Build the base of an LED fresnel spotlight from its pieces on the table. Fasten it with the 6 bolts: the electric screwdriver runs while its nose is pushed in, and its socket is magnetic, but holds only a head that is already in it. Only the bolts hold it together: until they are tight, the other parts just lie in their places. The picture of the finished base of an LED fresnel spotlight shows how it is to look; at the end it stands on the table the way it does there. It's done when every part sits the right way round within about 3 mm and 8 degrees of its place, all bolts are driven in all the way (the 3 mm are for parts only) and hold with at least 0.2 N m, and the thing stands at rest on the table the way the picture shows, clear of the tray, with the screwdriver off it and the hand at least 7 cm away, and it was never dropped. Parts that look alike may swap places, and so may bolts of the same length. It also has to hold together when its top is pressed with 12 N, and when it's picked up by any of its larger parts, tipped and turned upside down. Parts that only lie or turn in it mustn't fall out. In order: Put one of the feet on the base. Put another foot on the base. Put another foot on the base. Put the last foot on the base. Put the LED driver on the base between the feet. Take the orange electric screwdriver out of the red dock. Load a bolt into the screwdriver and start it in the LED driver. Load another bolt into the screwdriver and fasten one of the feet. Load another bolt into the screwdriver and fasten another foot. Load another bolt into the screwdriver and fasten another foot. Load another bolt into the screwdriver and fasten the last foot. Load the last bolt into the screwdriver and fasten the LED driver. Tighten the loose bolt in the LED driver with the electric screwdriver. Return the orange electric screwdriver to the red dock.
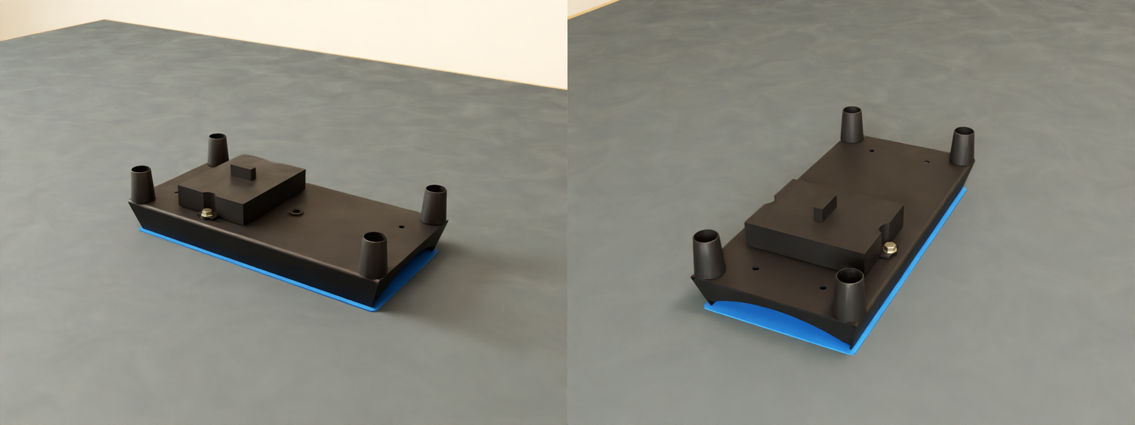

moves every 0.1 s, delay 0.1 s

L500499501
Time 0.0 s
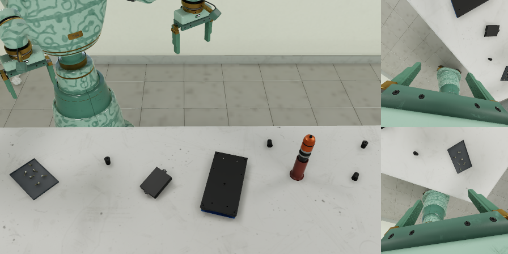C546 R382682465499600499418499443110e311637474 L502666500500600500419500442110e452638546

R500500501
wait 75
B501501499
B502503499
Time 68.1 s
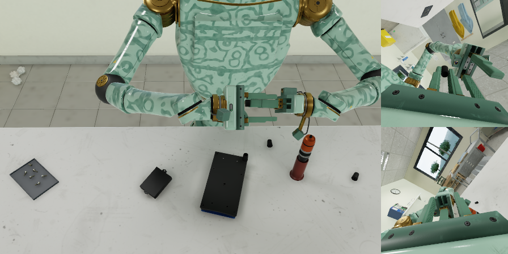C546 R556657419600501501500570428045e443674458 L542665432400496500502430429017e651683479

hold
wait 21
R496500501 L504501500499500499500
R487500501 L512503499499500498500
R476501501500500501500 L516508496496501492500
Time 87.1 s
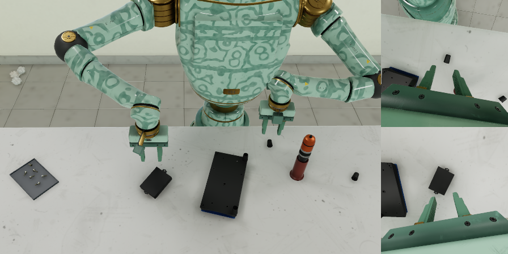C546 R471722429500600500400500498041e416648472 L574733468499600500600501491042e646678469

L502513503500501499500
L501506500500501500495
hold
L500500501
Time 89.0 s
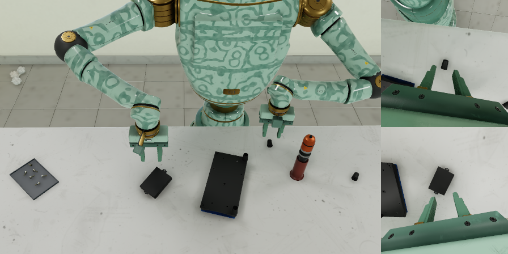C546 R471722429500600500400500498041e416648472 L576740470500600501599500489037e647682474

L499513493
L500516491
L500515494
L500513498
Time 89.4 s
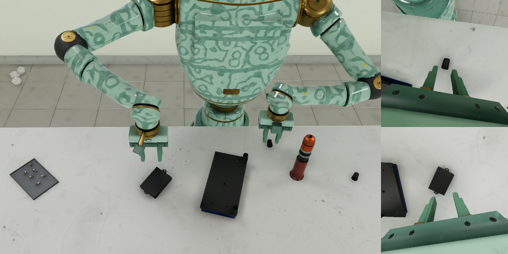C546 R471722429500600500400500498041e416648472 L575745467500600501599500489033e646684475

L500511500
L500510501
L500507500
hold
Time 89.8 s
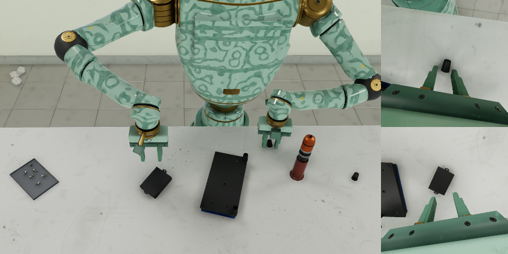C546 R471722429500600500400500498041e416648472 L575750466500600501599500489033e645686476

hold
L500499501499500500467
hold
hold
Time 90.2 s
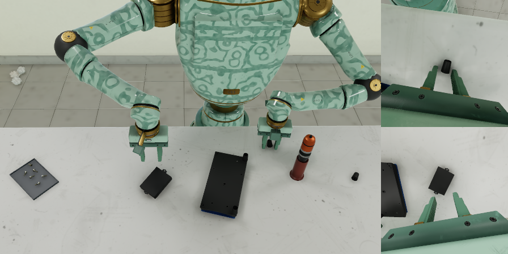C546 R471722429500600500400500498041e416648472 L575751466500600501599500489024e645687476

hold
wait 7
R504496500500502497503 L500495500
R511490501500505491500 L500487500
R519482502501508483495 L499476498500498500500
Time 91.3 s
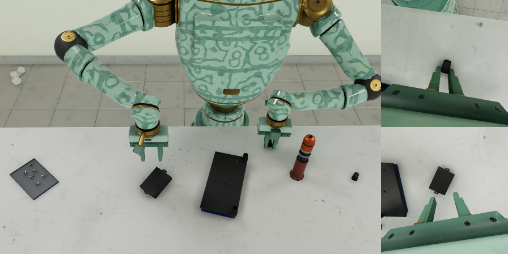C546 R472721429501600500400501499044e416648472 L575750467500600500599500489018e645686476

R526474503502512475500 L497465495501493500500
R530469503504514470500 L494458491501486500500
R533466504506514468500 L490454486500478500500
R534464504508513467500 L488453482500472500500
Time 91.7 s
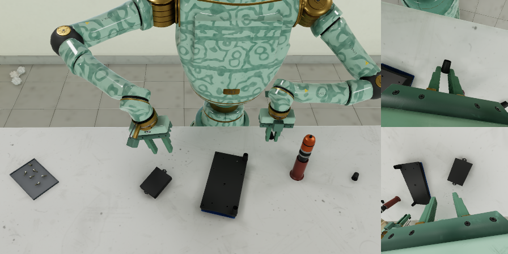C546 R483711430535594501407534516039e411647479 L574736464499600500600501501018e645679470

R533462503509513466500 L486454480501470500500
R532461502511512466496 L486455480501470500500
R530461502512510467500 L486455481500471500500
R529462502512508469500 L487457481500472500500
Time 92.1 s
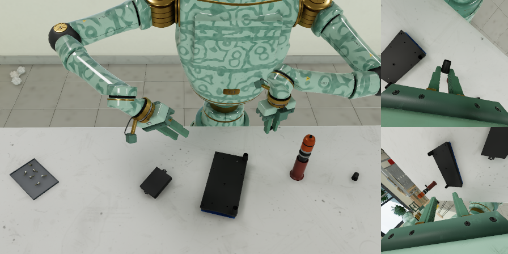C546 R497695432575566501439569539035e408650485 L568716457499600500590501543018e640664458

R525466502512506472500 L488462483501475500500e487466486
R523469502511504474500e504524502 L489466485500478500500
R526468503511503474500e509542502 L490465484500477500500
R530466504512502473503e516555502 L489462483500475500500
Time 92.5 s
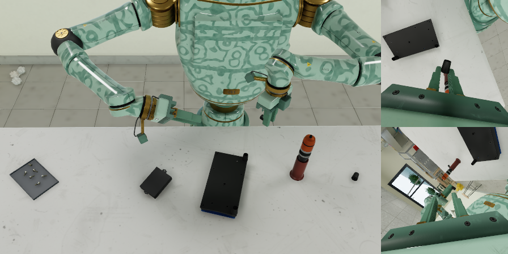C546 R509680432595530502475578557035e409656486 L563699449499600500567500574018e634648451

R531471503511501477500e522553499 L488459482500474500500
R531479502508501484495e524543495 L488456481500472500500
R528488501504501490500 L485456482500471500500
R520494501e515518493 L480460482500473500500
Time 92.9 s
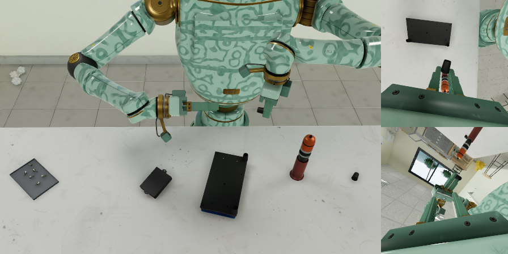C546 R520669433600500502498573568038e417677485 L558683442500600500538500593018e629630449

R512497501501500499500 L474469485500479500500
L469484491500488500500
L471493496499494501500
L480499499
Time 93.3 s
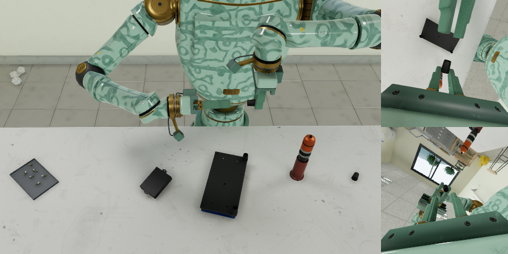C546 R528667433600495501503571570033e421681482 L546668435500600501501499600018e616617449

L489501500
hold
L499500500
hold
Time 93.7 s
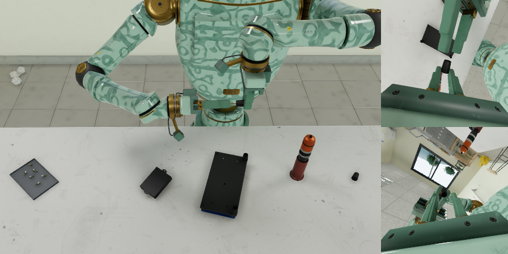C546 R528667433600494501503571570033e421681482 L540667435499600500499500600018e611617448

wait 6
R503500500
R510499499500501499500e509510498
R514498499
R514498500500501499500
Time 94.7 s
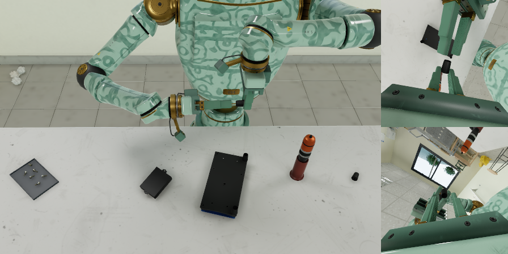C546 R530667433600494501504571570033e423683482 L540667434499600500499500600018e611617448

R512499501
R511499501
R508499500
R504499500
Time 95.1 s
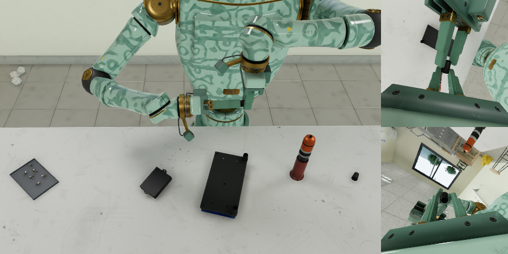C546 R535666433600493500505571570033e427685479 L540668434499600500499500600018e611617448

hold
hold
R500500501499500500467
hold
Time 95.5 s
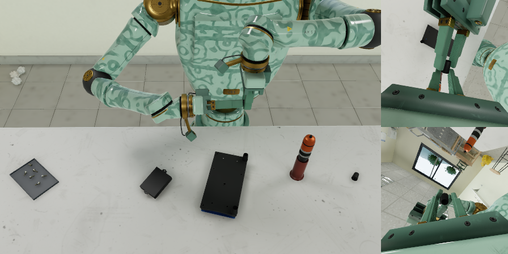C546 R536666433600493500505571570033e427685479 L540668434499600500499500600018e611617448

R500500500500500500500
hold
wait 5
L500499501500500500527
hold
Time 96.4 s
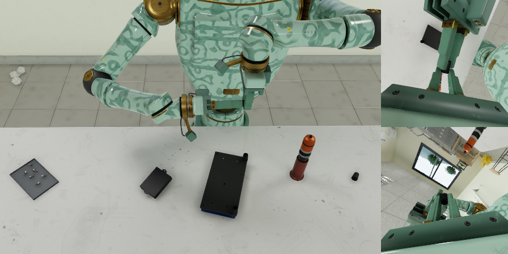C546 R536666433600493500505571570017e427685479 L540668434499600500499500600018e611617448

hold
R500499501
hold
L505496500
L512490500
